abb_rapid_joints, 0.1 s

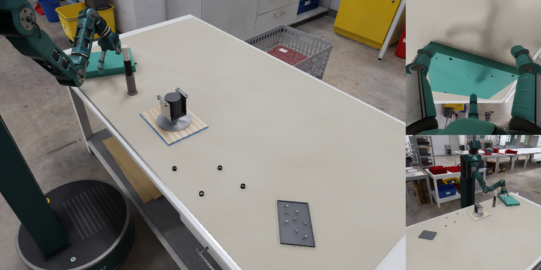R joints -39 25 106 -30 -107 -120, 448 265 80, 1 22 -98, -85 51 11, 148, tips 0 -84 152, 73 42 152, -73 42 152. Torso joints 585. Base. Camera -44 -1052 813, 46 58 -67, 78 -62 1
MoveAbsJ [-39.4,25.1,106.4,-29.9,-107.4,-120.4], vmax, fine, tool0;
g_MoveTo 147.8;
Set_thumb [0.0,-84.2,152.4];
Set_index [73.1,42.2,152.4];
Set_middle [-73.1,42.2,152.5];
Set_torso [585.1];
Set_base [0.0,0.0,0.0];

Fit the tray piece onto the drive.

MoveAbsJ [-39.5,24.7,105.7,-30.1,-106.8,-121.6], vmax, fine, tool0;
Set_thumb [0.0,-84.7,152.6];
Set_index [73.3,42.6,152.3];
Set_middle [-73.3,42.6,152.4];
